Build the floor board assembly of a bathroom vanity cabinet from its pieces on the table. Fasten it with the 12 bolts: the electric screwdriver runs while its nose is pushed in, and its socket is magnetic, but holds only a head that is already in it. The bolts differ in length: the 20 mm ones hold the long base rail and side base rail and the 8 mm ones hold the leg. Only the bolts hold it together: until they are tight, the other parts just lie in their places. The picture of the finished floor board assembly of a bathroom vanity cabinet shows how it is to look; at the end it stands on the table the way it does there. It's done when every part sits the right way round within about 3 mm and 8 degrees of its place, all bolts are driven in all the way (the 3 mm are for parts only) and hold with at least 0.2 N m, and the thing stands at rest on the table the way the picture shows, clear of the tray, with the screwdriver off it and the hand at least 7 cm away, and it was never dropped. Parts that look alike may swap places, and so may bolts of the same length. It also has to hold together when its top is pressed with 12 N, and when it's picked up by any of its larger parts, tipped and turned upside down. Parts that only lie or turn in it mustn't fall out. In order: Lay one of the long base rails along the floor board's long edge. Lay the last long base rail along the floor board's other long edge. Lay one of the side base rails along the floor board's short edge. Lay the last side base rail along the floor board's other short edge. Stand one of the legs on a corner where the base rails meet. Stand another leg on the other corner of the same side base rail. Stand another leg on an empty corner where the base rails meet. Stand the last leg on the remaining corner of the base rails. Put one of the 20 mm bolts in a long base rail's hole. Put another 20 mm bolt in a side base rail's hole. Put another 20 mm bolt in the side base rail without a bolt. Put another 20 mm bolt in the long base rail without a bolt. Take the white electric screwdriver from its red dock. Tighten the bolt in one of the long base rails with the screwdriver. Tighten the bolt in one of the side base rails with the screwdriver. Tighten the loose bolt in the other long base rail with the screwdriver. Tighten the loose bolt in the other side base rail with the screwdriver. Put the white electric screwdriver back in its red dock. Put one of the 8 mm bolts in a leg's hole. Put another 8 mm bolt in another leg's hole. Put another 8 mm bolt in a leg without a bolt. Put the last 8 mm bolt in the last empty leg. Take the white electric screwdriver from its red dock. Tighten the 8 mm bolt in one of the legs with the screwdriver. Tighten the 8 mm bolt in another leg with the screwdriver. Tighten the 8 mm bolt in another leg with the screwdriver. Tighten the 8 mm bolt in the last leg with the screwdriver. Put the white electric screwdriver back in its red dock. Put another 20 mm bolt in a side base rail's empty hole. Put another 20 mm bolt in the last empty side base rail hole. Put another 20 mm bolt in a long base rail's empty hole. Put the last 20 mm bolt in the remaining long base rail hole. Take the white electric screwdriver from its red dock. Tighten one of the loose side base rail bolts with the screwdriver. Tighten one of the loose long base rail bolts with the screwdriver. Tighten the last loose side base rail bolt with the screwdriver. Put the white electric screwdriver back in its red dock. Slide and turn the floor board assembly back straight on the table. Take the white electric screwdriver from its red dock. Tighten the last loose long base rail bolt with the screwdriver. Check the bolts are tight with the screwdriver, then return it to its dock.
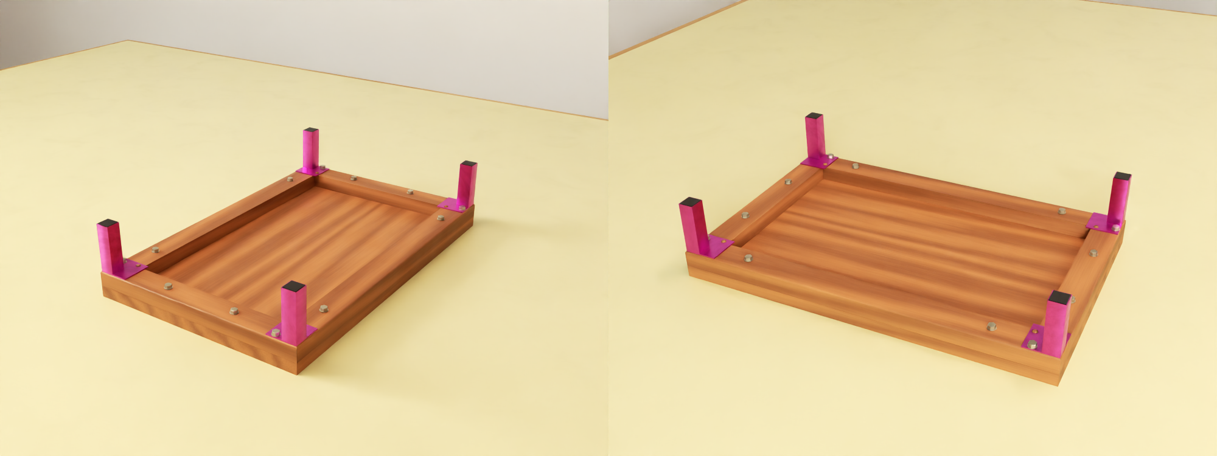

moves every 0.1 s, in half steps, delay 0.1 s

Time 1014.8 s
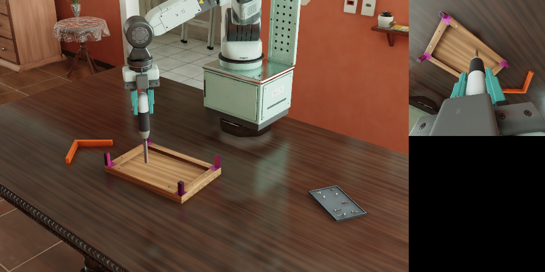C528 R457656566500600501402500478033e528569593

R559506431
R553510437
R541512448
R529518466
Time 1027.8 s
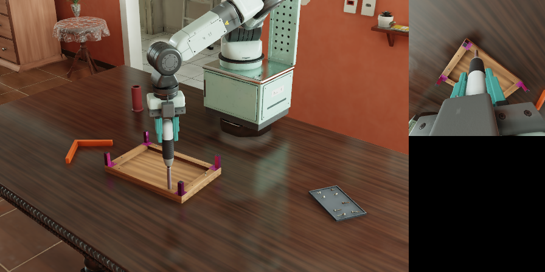C528 R473668549500600501402500478033e537579588

R500510500
hold
hold
R503508499
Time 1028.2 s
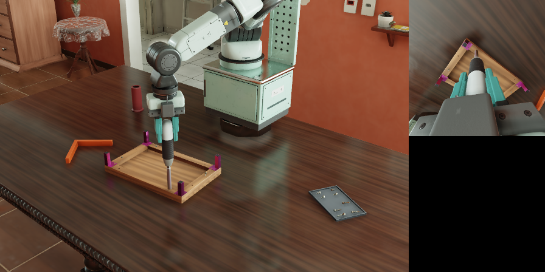C528 R473668549500600501402500478033e537579588

hold
hold
R500510500
hold
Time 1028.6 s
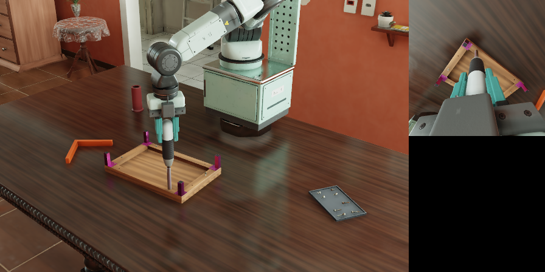C528 R473668549500600501403500477033e537579588

hold
hold
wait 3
R503506499499496502500
R503494499499490502500
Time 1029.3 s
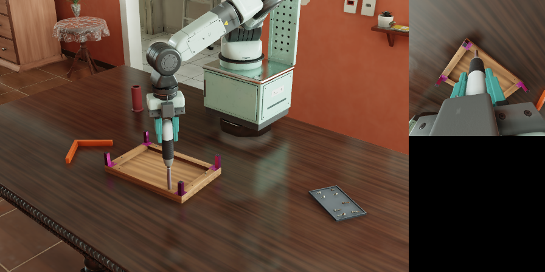C528 R473668549500600501402500478033e537579588

R501454498500490500500
R500418500498492499500
R498418499
R500448500500498500500
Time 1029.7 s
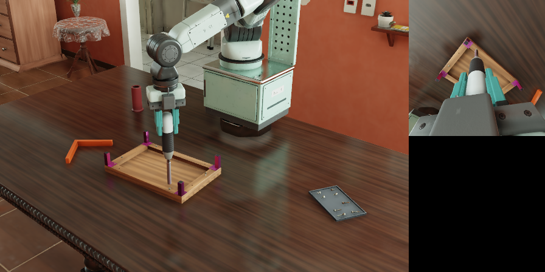C528 R473660548500600501404500472033e537575590

R501480503
hold
R500498500
hold
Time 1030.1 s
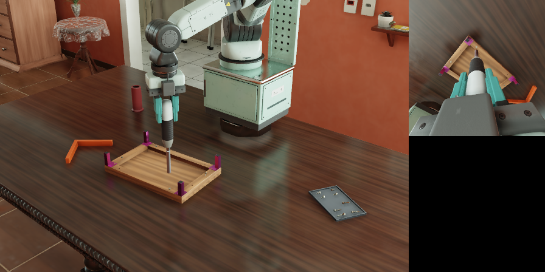C528 R473653549500600501404500472033e538571592

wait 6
R502498501
R507500504
R515502510
R530504520
R546504528
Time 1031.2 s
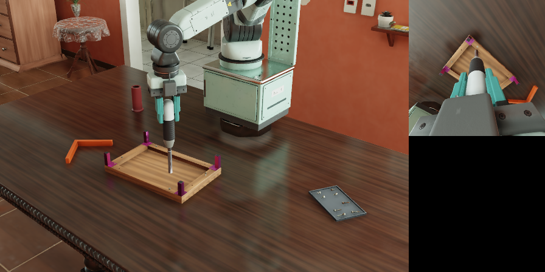C528 R474654550500600501404500472033e539571593

R566506538
R576508545
R578512546
R570514543
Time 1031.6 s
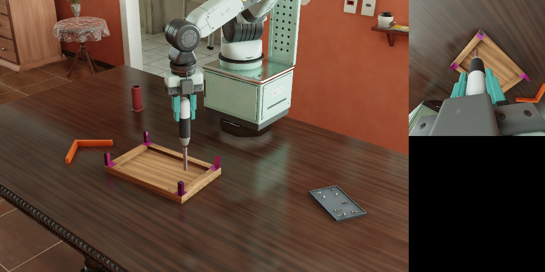C528 R487655557500600501404500472033e550566598

R554516535
R540520526502500501500
R523522515
R510520507
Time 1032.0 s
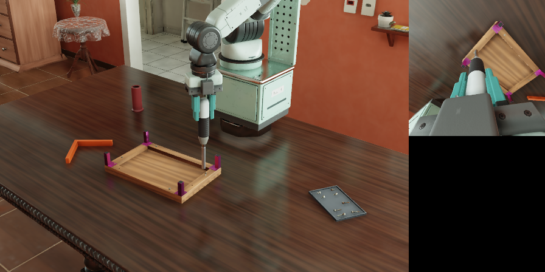C528 R499659564499600501404500472033e559562604

R503514502
R500508500
R498504499
hold
